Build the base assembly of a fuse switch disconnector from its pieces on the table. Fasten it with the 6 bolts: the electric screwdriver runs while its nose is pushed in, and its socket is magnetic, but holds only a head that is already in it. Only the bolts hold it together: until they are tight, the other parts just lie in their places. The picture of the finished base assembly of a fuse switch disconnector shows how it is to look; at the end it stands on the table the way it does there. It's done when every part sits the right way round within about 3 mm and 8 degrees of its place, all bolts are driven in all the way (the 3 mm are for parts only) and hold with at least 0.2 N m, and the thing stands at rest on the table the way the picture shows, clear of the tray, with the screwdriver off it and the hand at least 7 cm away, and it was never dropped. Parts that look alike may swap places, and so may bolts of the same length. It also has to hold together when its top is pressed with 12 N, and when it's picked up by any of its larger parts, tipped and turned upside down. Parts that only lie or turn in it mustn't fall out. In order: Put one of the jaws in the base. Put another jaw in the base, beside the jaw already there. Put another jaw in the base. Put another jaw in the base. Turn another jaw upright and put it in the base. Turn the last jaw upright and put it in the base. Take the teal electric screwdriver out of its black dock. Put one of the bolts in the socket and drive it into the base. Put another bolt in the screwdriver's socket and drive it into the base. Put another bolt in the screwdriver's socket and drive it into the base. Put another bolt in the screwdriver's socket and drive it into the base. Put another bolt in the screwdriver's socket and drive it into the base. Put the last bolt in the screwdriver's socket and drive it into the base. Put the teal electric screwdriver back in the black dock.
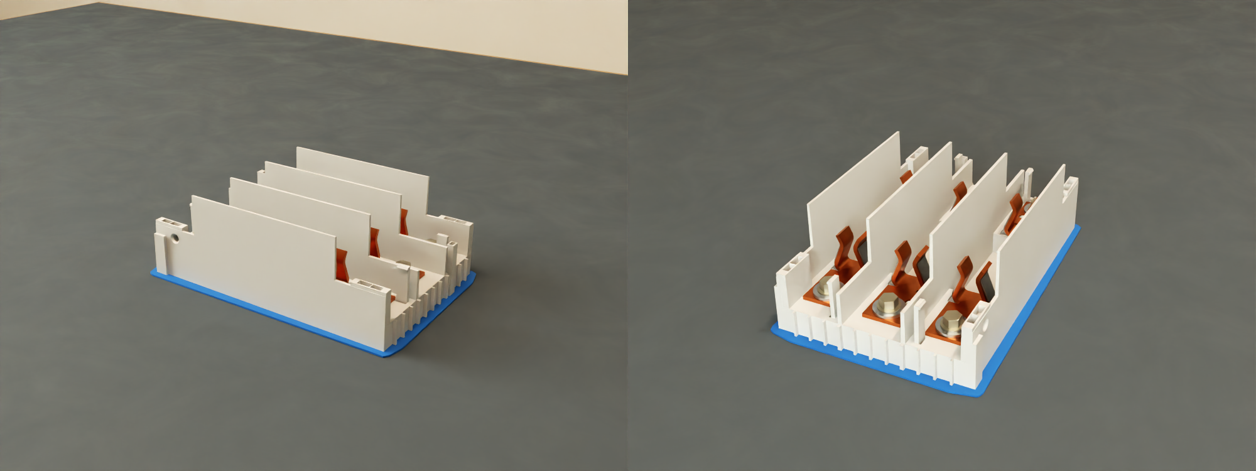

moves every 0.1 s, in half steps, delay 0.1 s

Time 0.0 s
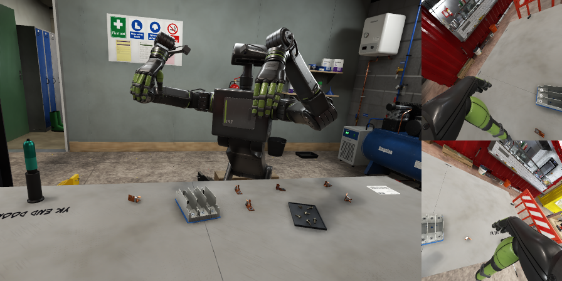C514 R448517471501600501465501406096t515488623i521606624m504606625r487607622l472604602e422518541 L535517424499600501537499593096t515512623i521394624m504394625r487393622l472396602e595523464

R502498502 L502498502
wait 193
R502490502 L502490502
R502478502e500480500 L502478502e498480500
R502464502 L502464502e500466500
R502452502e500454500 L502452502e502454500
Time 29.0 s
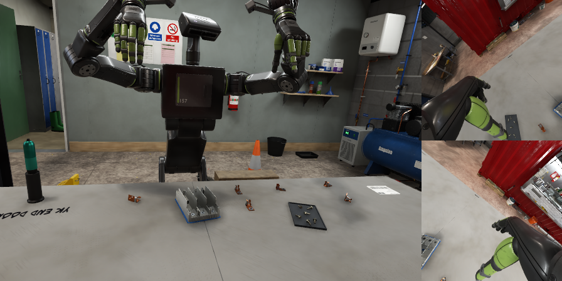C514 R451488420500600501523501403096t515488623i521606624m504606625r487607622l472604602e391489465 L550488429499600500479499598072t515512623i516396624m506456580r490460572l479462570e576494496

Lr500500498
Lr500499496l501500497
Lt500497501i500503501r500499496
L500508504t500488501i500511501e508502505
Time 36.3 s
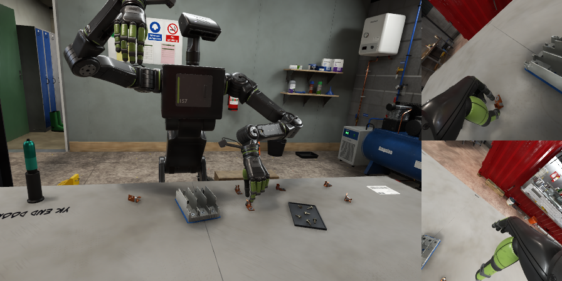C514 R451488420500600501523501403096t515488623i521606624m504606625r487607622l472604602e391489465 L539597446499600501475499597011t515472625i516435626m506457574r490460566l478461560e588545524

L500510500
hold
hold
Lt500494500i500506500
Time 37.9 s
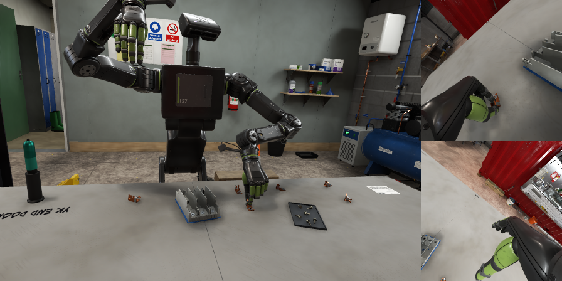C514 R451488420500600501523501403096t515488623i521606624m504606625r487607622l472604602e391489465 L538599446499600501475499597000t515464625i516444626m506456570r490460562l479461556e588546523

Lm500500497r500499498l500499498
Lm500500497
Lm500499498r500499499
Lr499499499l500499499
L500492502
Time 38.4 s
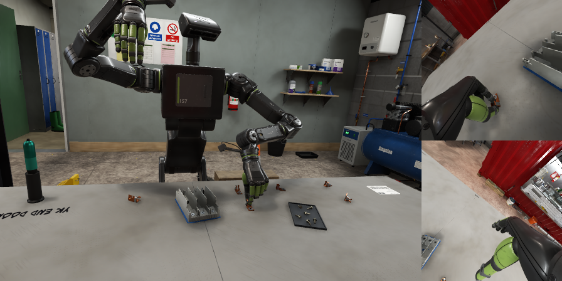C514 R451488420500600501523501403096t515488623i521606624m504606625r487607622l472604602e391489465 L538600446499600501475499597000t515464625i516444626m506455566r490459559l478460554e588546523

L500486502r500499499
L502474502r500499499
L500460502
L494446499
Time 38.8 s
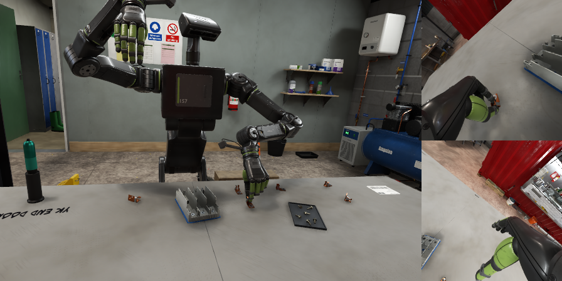C514 R451488420500600501523501403096t515488623i521606624m504606625r487607622l472604602e391489465 L539596446499600501475499597000t515464625i516444626m506455566r490458558l478459553e589545523

L486440497500498500500
L467448489500496500500
L447460481500496500500e465496449
L430474472500494500500
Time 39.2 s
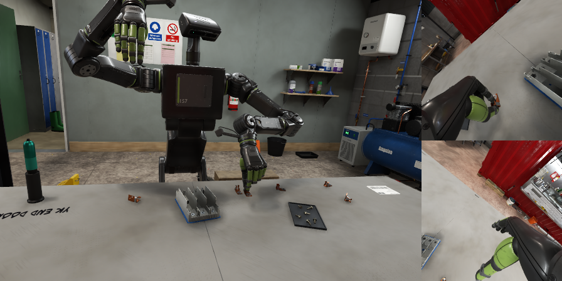C514 R451488420500600501523501403096t515488623i521606624m504606625r487607622l472604602e391489465 L533585444498600501473499596000t515464625i516444626m506455566r490458558l478459553e587542519

L415484466500494498500
L407490465500494498500
L409492466500494500500e415502440
L409492466498492500500
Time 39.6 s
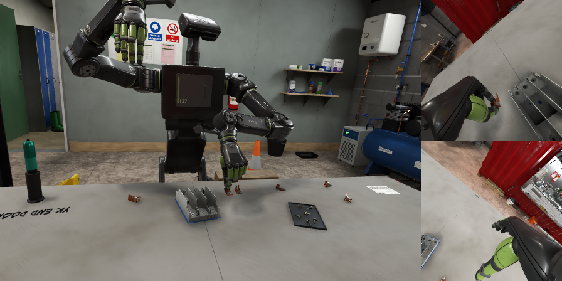C514 R451488420500600501522501403096t515488623i521606624m504606625r487607622l472604602e391489465 L515582437499600501469499595000t515464625i516444626m506455566r490458558l478459553e573544505

L411492466498492500500
L417498468500494500500
L426500471500494500500e423492467
L442506481
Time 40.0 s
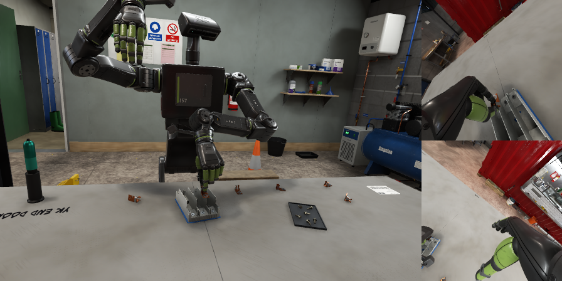C514 R450488420500600501522501403096t515488623i521606624m504606625r487607622l472604602e391489465 L494582428499600502463498593000t515464625i516444626m506455566r490458558l478459553e549543493

L459510488498498502500
L480514494
L494512499
L500506502
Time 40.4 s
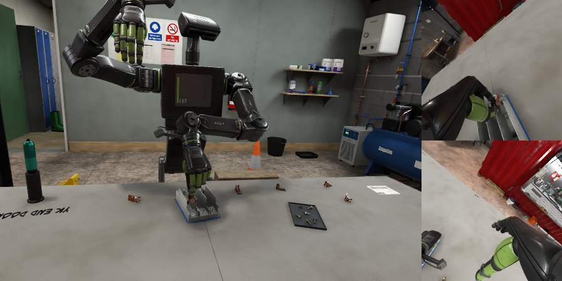C514 R450488420500600501523501403096t515488623i521606624m504606625r487607622l472604602e391489465 L489584426499600501462499593000t515464625i516444626m506455566r490458558l478459553e544543491

hold
hold
hold
L502498502
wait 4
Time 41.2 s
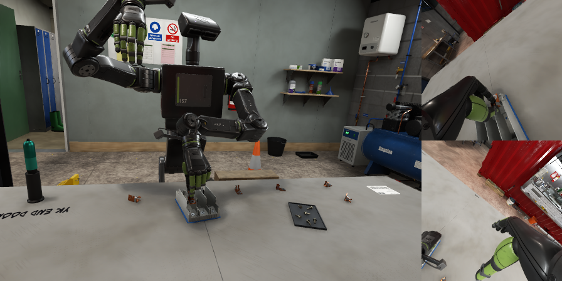C514 R451488420500600501523501403096t515488623i521606624m504606625r487607622l472604602e391489465 L488585426499600501462499593000t515464625i516444626m506455566r490458558l478459553e543544491

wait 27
Lt502493498
hold
hold
L502500502500498500500t501493498
L501504506500494500500
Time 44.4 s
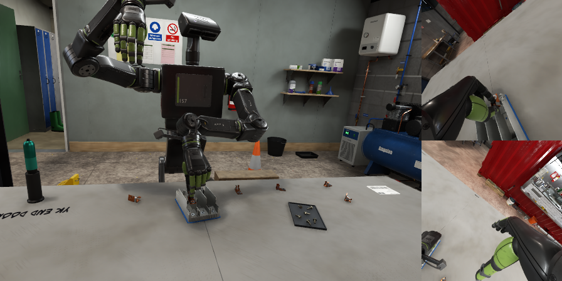C514 R451488420500600501523501403096t515488623i521606624m504606625r487607622l472604602e391489465 L488585426499600501462499593000t516463625i516444626m506455566r490458558l478459553e543544492

L499512508500490500500
L499520510498488500500
L501524508498490500500
L502526504500494500500
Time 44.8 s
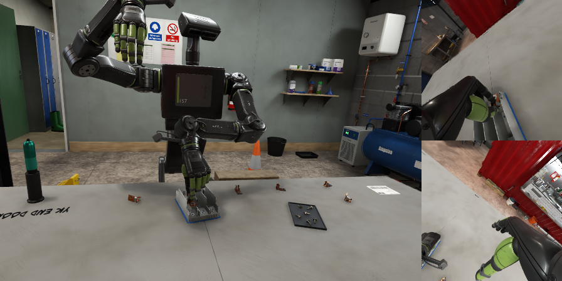C514 R451488420500600501523501403096t515488623i521606624m504606625r487607622l472604602e391489465 L488588427499600500456499590000t516463625i516444626m506455566r490458558l478459553e542546492

L502524502
L500518502
L500512500
L500508500
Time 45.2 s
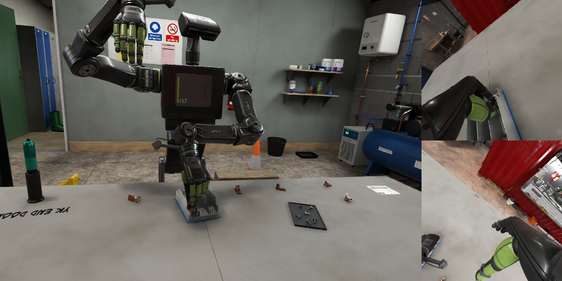C514 R451488420500600501522501403096t515488623i521606624m504606625r487607622l472604602e391489465 L488593427499600501454499589000t516463625i516444626m506455566r490458558l478459553e540548493

L500504502t500493498
hold
hold
hold
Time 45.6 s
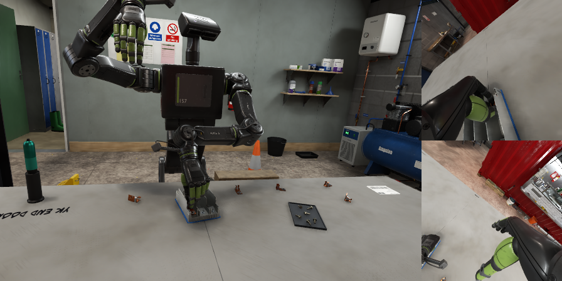C514 R451488420500600501523501403096t515488623i521606624m504606625r487607622l472604602e391489465 L488595427499600501454499589000t515463625i516444626m506455566r490458558l478459553e540548494

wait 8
L502498502
L504502500
L504504500
L504506500
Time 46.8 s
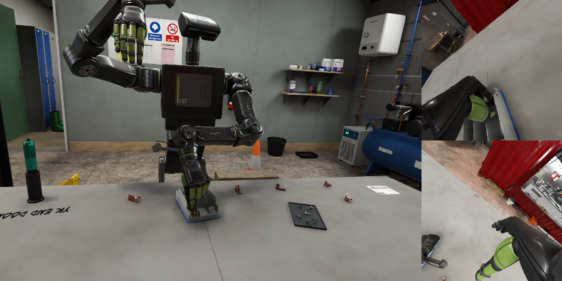C514 R451488420500600501523501403096t515488623i521606624m504606625r487607622l472604602e391489465 L488596427499600500454499589000t515463625i516444626m506455566r490458558l478459553e540549494

L504506500
L502498502
hold
hold
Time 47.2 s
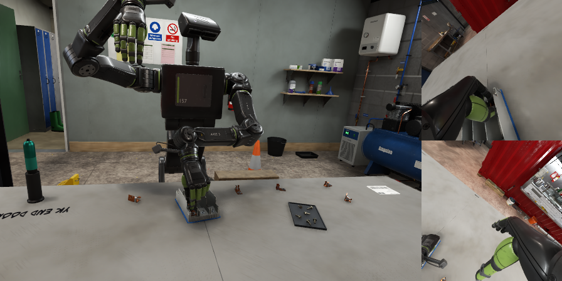C514 R450488420500600501523501403096t515488623i521606624m504606625r487607622l472604602e391489465 L489596427499600500454499589000t515463625i516445626m506455566r490458558l478459553e540549494

Lt501494498
hold
hold
hold
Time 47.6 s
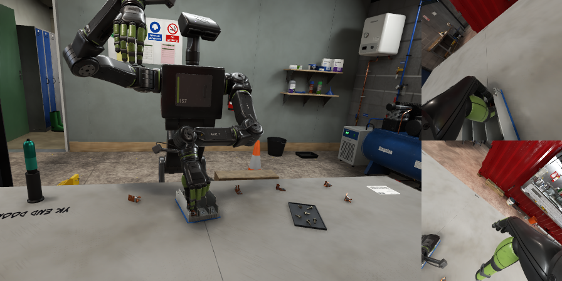C514 R451488420500600501523501403096t515488623i521606624m504606625r487607622l472604602e391489465 L489596427499600500454499589000t515464624i516445626m506455566r490458558l478459553e540549494

Li501506498
L502496500t501497499i501503499
Lt500501500i500499500
L502498502t500502500i500498500
Lt500504500i499496500
Lt500509500i499490500m500500502r500500502l500500502
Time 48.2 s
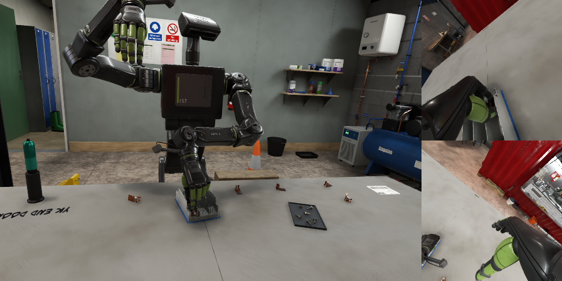C514 R451488420500600501523501403096t515488623i521606624m504606625r487607622l472604602e391489465 L489596426499600500454499589001t515465625i516443626m506455566r490458558l478459553e540549494

Lm500502504r500500503l501502503
Lt500504500i499494500m500500503r500500504l500501503
Lm500500502r500500503
Lt500499500m500500502l500500502
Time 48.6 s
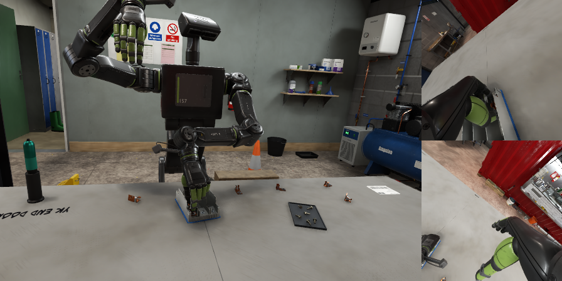C514 R451488420500600501523501403096t515488623i521606624m504606625r487607622l472604602e391489465 L489596427499600500454499589013t515473625i515434626m506456569r490458561l479460556e540549494

Lt500499500m500500502r500500502
L502494502m500500502r500500502l500500502
L502492502m500500502
L502484502m500500502r500501501l500500501
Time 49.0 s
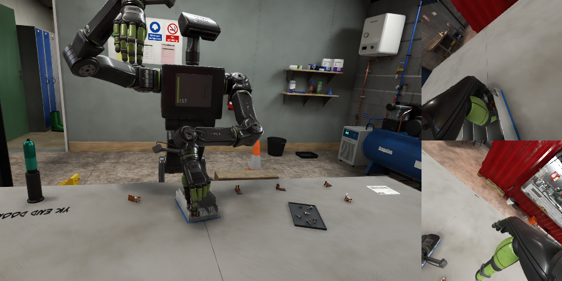C514 R451488420500600501523501403096t515488623i521606624m504606625r487607622l472604602e391489465 L489596427499600500454499589012t515472625i515434626m506456571r490458564l478460558e540549494

L502476502m500500502r500501501l501500501
L502466502m500500502
L500460502r500501501
L500462502l500501501
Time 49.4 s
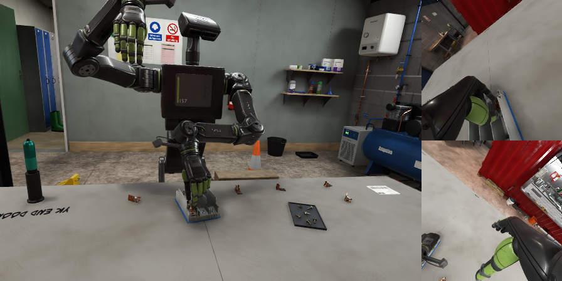C514 R451488420500600501523501403096t515488623i521606624m504606625r487607622l472604602e391489465 L489589426499600500454499589012t515472625i515434626m506457574r490459565l479460559e541547493

L502470502
L502482502
hold
hold
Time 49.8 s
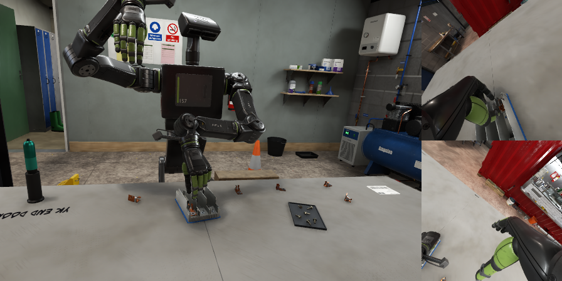C514 R451488420500600501523501403096t515488623i521606624m504606625r487607622l472604602e391489465 L489585427499600500454499589012t515472625i515434626m506456574r490460566l479461560e541545492

L502498502
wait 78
L504494504
L505488507
L513484515500502502500
L527482533500504502500
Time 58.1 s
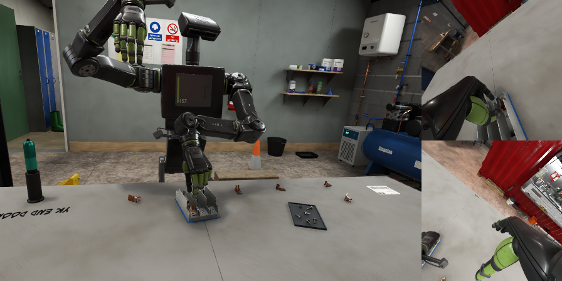C514 R450488420500600501523501403096t515488623i521606624m504606625r487607622l472604602e391489465 L489584427499600500454499589012t515472625i515434626m506456574r490460566l479461560e541545492

L542488550500506500500e557506517
L556496565500508500500
L568504574502508500500
L569508577502508500500
